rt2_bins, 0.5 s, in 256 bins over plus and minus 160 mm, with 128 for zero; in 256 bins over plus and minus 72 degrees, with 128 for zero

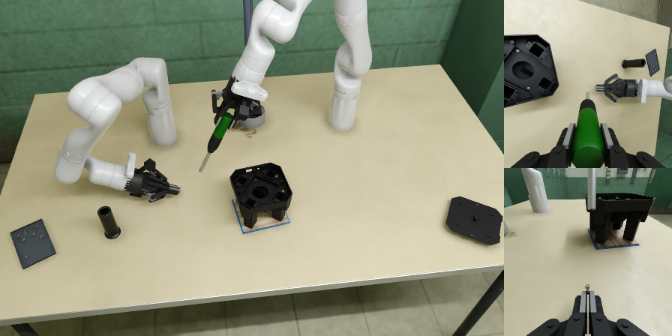R 358 -293 52, 0 88 -47, 100 0 0, 2. L 365 -112 325, -1 -41 -91, -1 -91 41, 31. Camera 1292 -143 1121, -68 7 -73, 12 99 -1

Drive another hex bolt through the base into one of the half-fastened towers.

0 128 128 128 128 128 128 255 124 106 92 118 128 129 193
